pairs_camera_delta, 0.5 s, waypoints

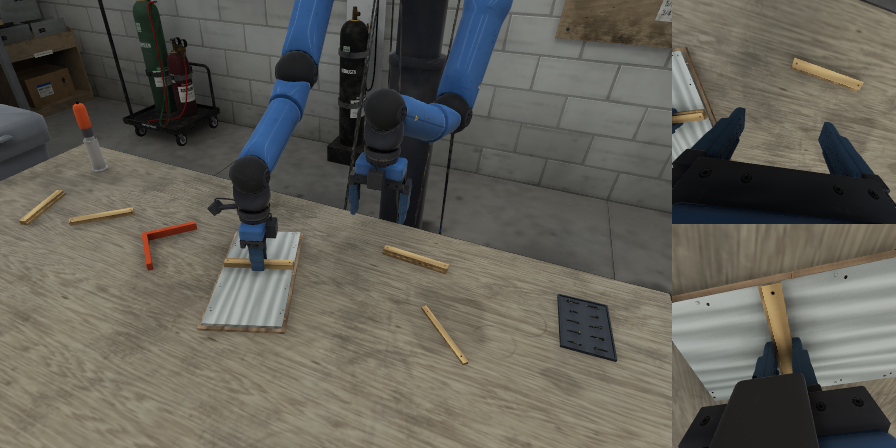R -175 85 984, -2 81 58, -5 58 -81, 21. L 90 -26 917, 0 82 58, 94 20 -28, 94. Base. Camera 665, 1 -82 -58

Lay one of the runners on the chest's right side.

R: position x=+48 y=-1 z=+7 rotation rx=+0.1 ry=-0.1 rz=-0.1 grip=-21 | L: position x=+41 y=+29 z=+33 rotation rx=+0.2 ry=-31.1 rz=-22.2 grip=-30 | base forward=+0 left=+0 turn_left=+0.0
